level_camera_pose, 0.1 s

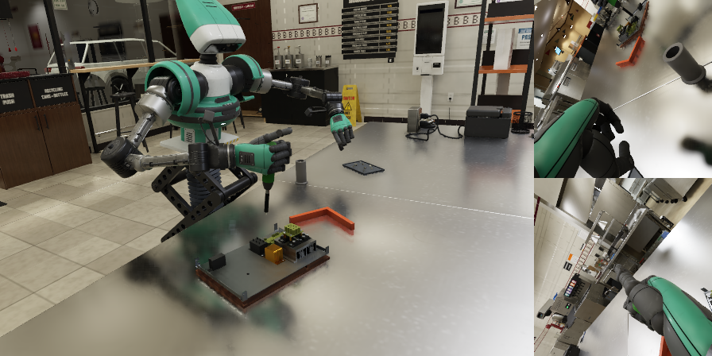R 36 230 938, 76 -6 65, 65 12 -75, 0, tips 66 95 80, 22 46 78, 5 45 77, -12 43 75, -29 45 75. L 260 386 1392, 23 96 -14, 14 11 98, 5, tips 17 -33 106, 18 -62 108, 7 -44 74, -10 -40 66, -22 -39 59. Base. Camera 484, -2 32 95, 100 6 0
R509557485576494565565512425000t500500500i500500500m500500500r500500500l500500500 L565597598523596486514511598005t500500500i500500500m500500500r500500500l500500500 B500500500

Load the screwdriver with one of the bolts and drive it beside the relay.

R501557475581495558558502418000t498501500i500500497m500500496r500500497l500500499 L573600608514599491506508600005
